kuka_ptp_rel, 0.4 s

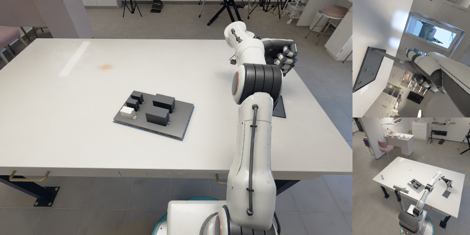R joints 8 50 54 -119 133 -19, 594 -315 154, -87 -38 -31, 41 -91 -1, 0, tips 93 135 113, 30 46 97, 8 46 81, -16 45 75, -41 59 63. Torso joints 290. Base. Head 0 50. Camera 20 156 592, 64 0 -77, 0 -100 0

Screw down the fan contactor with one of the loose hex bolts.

PTP_REL {A1 3.65, A2 -10.34, A3 9.75, A4 17.64, A5 -16.53, A6 11.52}
